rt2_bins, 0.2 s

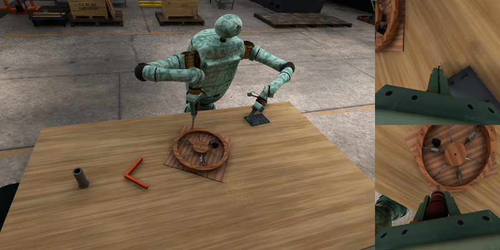R 397 -350 941, 8 5 -100, 50 -87 0, 35. L 477 21 810, 1 -52 -85, -45 76 -47, 2. Base. Camera 1128 -873 1631, -62 41 -66, 50 86 6

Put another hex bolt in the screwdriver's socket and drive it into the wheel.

0 128 128 128 128 128 128 198 131 109 132 97 153 159 254 128 128 128
